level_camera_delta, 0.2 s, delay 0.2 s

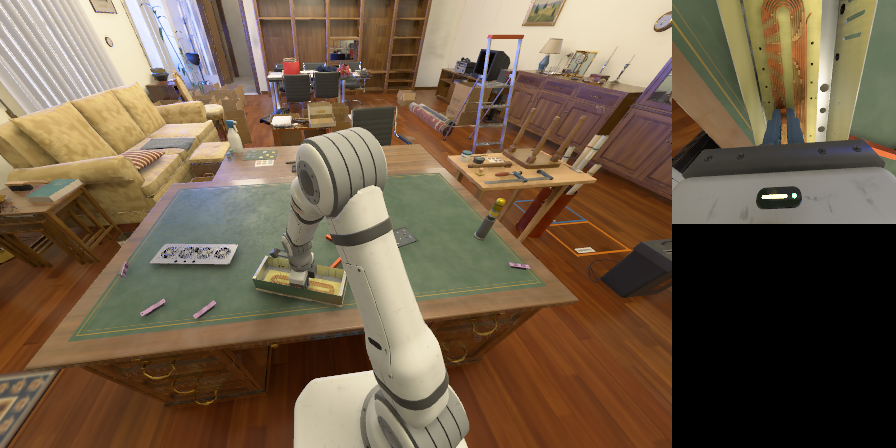R -107 676 440, 1 100 1, 22 -1 98, 7. Base. Camera 709, 0 66 75, 100 0 0

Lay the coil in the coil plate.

R500505501500500500493
